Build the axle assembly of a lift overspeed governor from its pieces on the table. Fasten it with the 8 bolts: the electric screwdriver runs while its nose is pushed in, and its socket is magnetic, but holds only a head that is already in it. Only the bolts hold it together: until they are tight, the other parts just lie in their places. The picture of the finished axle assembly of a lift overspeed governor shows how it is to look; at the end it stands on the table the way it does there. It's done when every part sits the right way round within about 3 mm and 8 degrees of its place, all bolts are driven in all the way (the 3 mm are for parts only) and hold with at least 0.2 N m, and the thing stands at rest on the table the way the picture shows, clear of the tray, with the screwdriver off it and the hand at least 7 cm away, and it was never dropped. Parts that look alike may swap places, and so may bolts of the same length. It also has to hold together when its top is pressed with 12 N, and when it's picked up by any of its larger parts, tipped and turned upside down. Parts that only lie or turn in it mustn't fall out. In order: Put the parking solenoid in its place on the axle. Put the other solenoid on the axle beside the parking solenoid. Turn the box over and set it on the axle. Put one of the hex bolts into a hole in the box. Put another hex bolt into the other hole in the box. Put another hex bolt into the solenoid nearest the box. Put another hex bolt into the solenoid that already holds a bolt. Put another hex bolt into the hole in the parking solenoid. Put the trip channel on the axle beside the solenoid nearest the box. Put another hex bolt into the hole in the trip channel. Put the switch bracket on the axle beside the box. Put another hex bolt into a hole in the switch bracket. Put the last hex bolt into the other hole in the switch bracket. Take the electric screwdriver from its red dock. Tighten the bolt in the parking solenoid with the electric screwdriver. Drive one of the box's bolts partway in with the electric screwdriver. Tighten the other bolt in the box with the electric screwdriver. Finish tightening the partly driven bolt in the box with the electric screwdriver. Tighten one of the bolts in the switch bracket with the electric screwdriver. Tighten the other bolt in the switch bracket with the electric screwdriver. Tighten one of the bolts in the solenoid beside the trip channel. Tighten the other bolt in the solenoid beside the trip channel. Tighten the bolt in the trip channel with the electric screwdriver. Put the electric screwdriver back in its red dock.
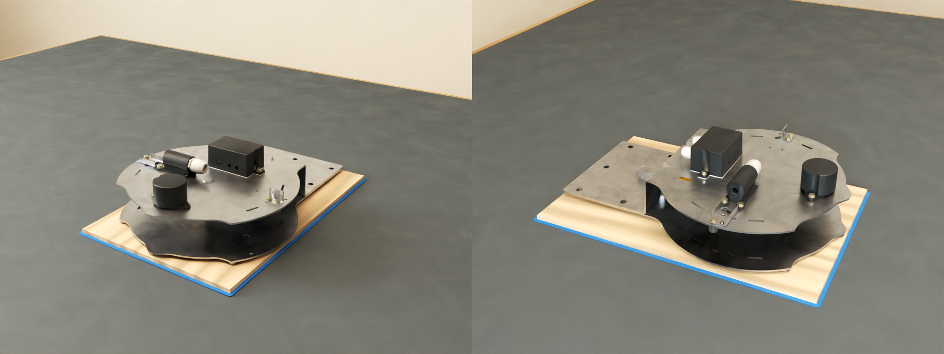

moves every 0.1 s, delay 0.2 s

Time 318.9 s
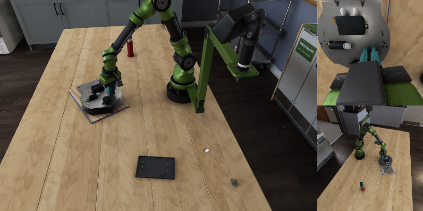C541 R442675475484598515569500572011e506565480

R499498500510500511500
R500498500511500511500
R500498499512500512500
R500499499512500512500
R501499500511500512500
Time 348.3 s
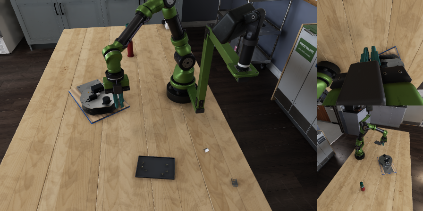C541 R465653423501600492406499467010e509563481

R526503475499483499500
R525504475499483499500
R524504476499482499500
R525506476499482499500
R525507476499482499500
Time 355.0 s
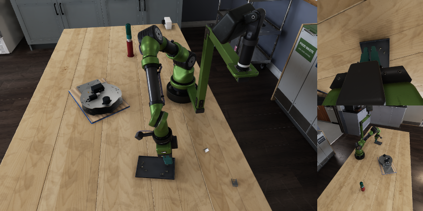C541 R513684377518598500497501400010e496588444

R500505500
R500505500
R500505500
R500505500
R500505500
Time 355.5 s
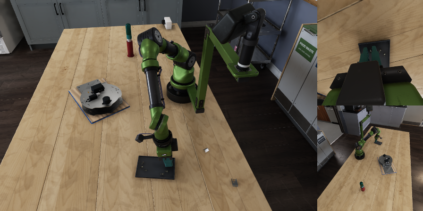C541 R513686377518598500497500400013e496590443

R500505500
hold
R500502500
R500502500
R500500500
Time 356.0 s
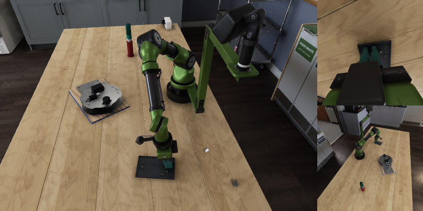C541 R513688377518598500497500400013e495591443

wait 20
R500500500500500500487
hold
hold
hold
hold
hold
hold
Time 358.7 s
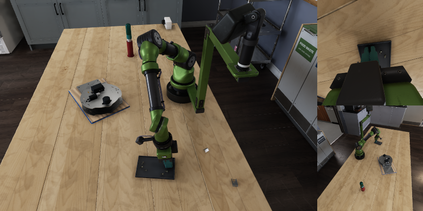C541 R513688377518598500497500400006e495591443

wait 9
R500496500
R500489500
R499483501500502500500
R496482503500504500500
R494482505500507500500
R493482508500510500500
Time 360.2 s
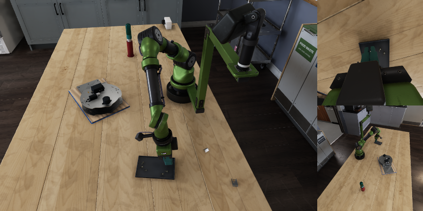C541 R512682377517598499494500400006e496587445

R490482511501513500500
R488481512501516500500
R486481512500517500500
R486482513500518500500
R486484513500518500500
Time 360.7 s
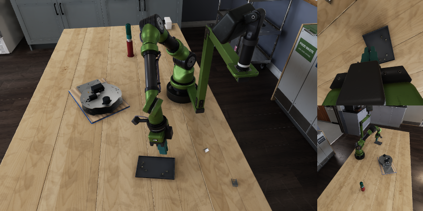C541 R506672383516599495469500405006e498579455

R485486513500518500500
R485487514500518499500
R487487514500518500500
R488488513501518500500
R488490513501518500500
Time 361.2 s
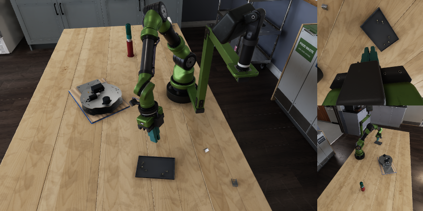C541 R498663391513598488435500424006e502571465

R488492513500518500500
R488493514500517500500
R487494515500518500500
R487495515500518500500
R487495515500518500500
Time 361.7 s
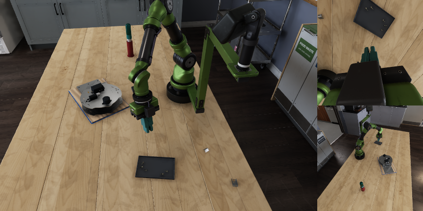C541 R491659399509598485413500451006e507566472

R487496514500518500500
R488497515501518500500
R487497515501518500500
R487497516500517500500
R486497516500517500500
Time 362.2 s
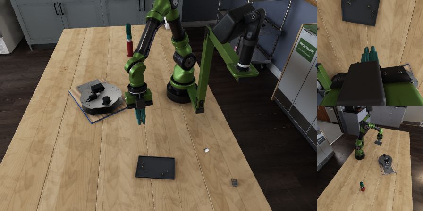C541 R484657407503598483401500484006e513563477

R487498515500518500500
R488499515500518500500
R488499515500518500500
R488499516500518500500
R489499516501518500500
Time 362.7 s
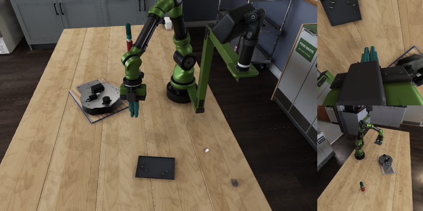C541 R477656416497598482402500518006e517561481

R489499515501518500500
R488499515500518500500
R488500516500518501500
R488501516500518501500
R488501517500518500500
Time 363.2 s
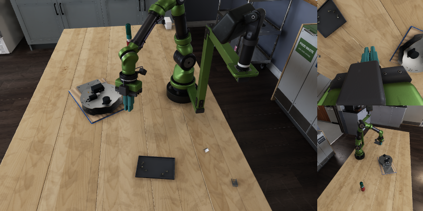C541 R471655424492598485412500548006e520560483

R489501517500518500500
R489501517500518500500
R489501516500518500500
R488501516501518500500
R489502517501518500500
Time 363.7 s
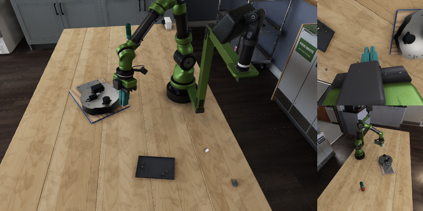C541 R464656434486598489437500577006e521560485

R490503517500518500500
R491503517500518500500
R490502518500518500500
R490502518500518500500
R490504517500518500500
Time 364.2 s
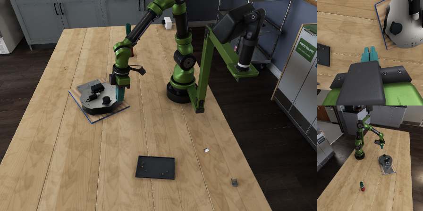C541 R458657443483598494467500594006e521560485

R490505517500517500500
R490504518500517500500
R490504518500518500500
R490505517501519500500
R491506517501518500500
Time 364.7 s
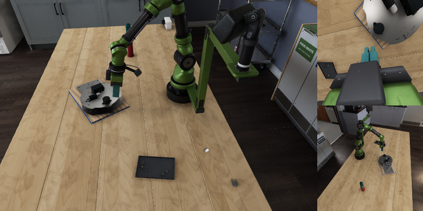C541 R452660453483598500501500600006e519560485

R492506518500518501500
R492506518500518501500
R491507518500518500500
R491507518500518500500
R491507519500518500500
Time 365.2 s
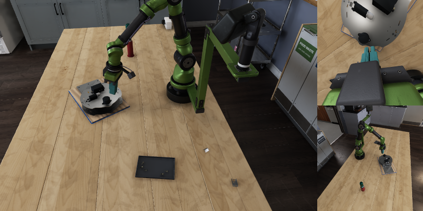C541 R448663462483598506532500595006e515561485

R492507519500517500500
R492506517500517500500
R493506516500516500500
R495507513500513500500
R496507510500509501500
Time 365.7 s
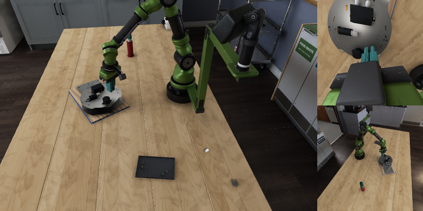C541 R444667472486598511561500579006e510563485

R497508506500506500500
R499508504500504500500
R499504502
hold
hold
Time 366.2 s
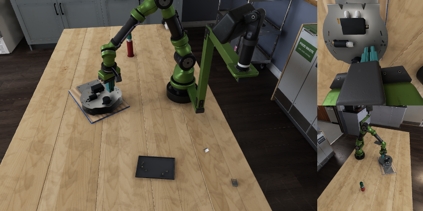C541 R442670475487598512569500572006e507564484

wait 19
R500502500
R500507499
R501510499
R501508500
R500506500
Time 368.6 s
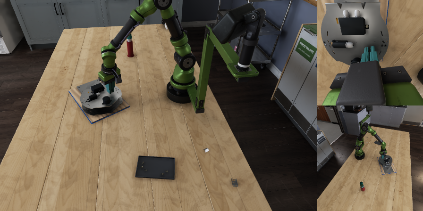C541 R442673475487598512569500572006e505564483

R500504499
R501502499500500500514
R501501500500500500505
hold
hold
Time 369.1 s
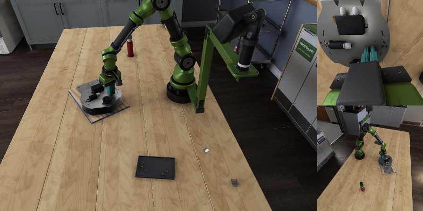C541 R443675474487598512569500572011e504565483

hold
hold
hold
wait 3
R500500500501500501500
R499499500503499503500
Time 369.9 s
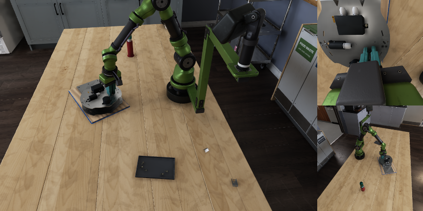C541 R443675475487598512569500572011e504565483

R499499500506499505500
R500498500508499508500
R501498500510499510500
R500498500512499512500
R500497500513500513500
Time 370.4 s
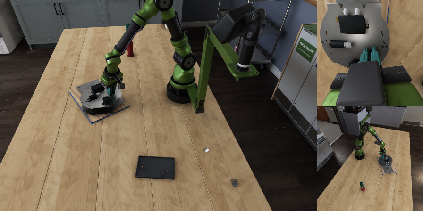C541 R443674475473593526568499573011e508564479

R500498500513500513500
R500498500513500513500
R501498500512501514500
R501498499512501514500
R500498499513500514500
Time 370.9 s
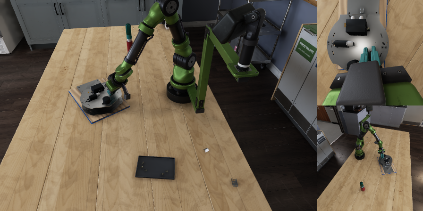C541 R443673474452574546568499573011e511566467

R500498499513500514500
R500499500513500514500e496515474
R500500500513500513500e491517477
R501500499512500512500e490519477
R501499498511500512500e491518479
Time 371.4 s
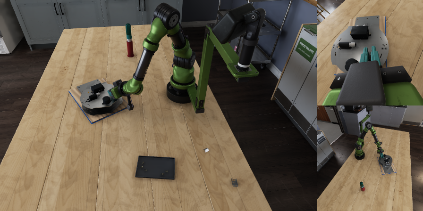C541 R443672474436546561568499573011e510574453

R501499499509500510500e491517483
R501500500507500508500e492514488
R501500500505500505500
R501500500503500503500e496506496
hold
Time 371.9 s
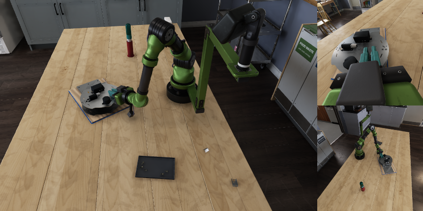C541 R444672474430527566568499573011e506582444

hold
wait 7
R500500500500500500489
hold
hold
hold
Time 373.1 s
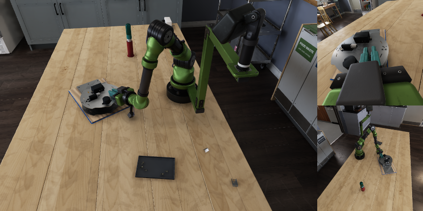C541 R444672474430526566568500573006e505583444

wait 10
R500497500
R499491500
R498485500500499499500
R497482498498497498500
R494481496497495496500
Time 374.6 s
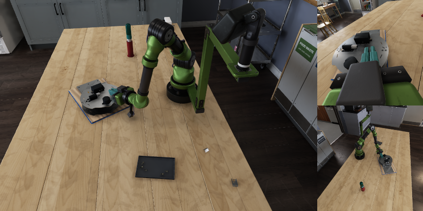C541 R443669473429526566568499573006e507579447

R492482495495493494500
R491484494494491492500
R490485494493489491500
R488487495493487490500
R489490495493487489500
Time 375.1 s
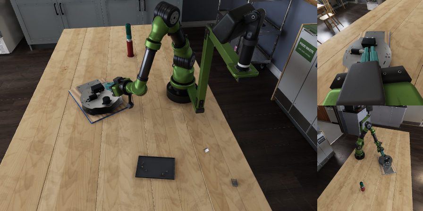C541 R439659471425542551556499583006e513567463

R489493494494488488500
R490495493495488488500
R490497493495487488500
R490499493495487487500
R490500493496488487500
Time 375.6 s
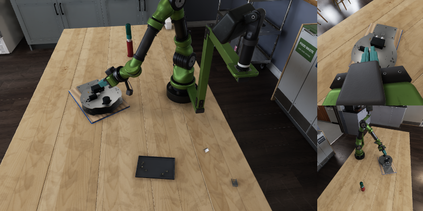C541 R434655468427561530536498593006e519561478

R490501494497488487500
R490502494498487487500
R491502494498487488500
R491501494499488488500
R491502495500488487500
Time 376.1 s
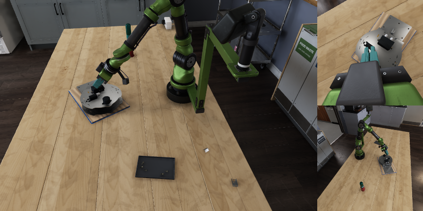C541 R428656464440579509513498599006e517561482

R492503495500487486500
R493504495500487486500
R493505495501487487500
R493505496502487487500
R492505497503487487500
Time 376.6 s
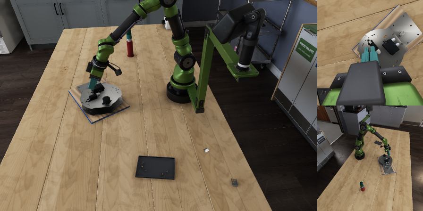C541 R423657461461592498490498599006e507564485

R491507496503487487500
R492509496504487488500
R493510497504487488500
R493511497504488489500
R493511498505490491500
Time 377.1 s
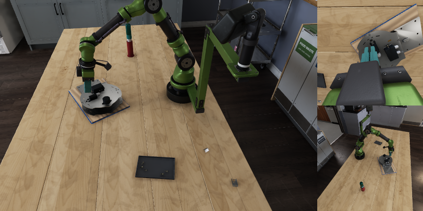C541 R418662459488599497463498593006e492571485

R494510499504492493500
R496510500503495495500
R498509500502497497500
R499505500501498499500
hold
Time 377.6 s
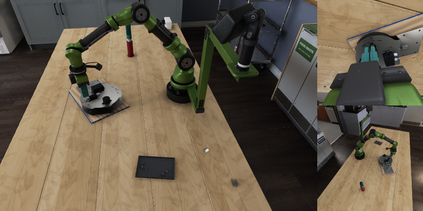C541 R416667458500600503451498587006e483579482

hold
hold
R500500500500500499500
hold
hold
hold
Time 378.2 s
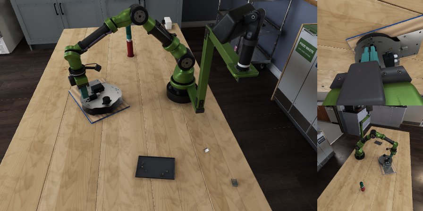C541 R416667458501600503450498586006e482580482

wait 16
R500504500
R500510500500500499500
R500513500
R500511500499501500500
R501508501
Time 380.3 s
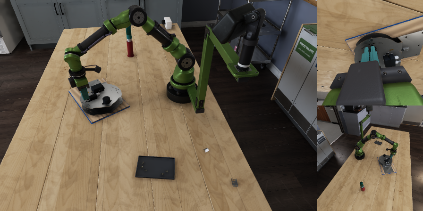C541 R416672458502600503450498587006e481581482

R501505500500500500500
R500504500
R500503500
R500502500
hold
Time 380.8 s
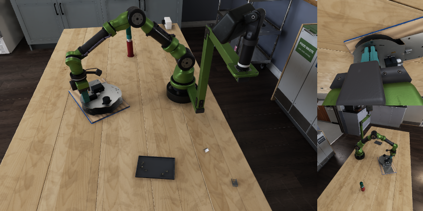C541 R416674459502600503450499587006e480582482

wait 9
R500501500
R500503500
R500503500
R500502499
hold
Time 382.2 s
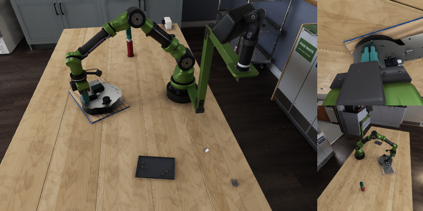C541 R416675459502600503450499587006e479582482

R501500500
R501500501
hold
hold
R500500501
